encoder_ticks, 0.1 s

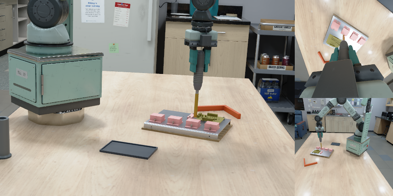R joints -44 38 -6 98 6 45 59, 389 294 218, -1 1 -100, -40 -92 0, 31. Camera 1439 -890 502, -71 66 -24, 67 74 4
1553,2481,1984,3158,2115,2560,2716,31

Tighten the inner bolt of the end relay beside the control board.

1553,2479,1984,3158,2115,2561,2716,0
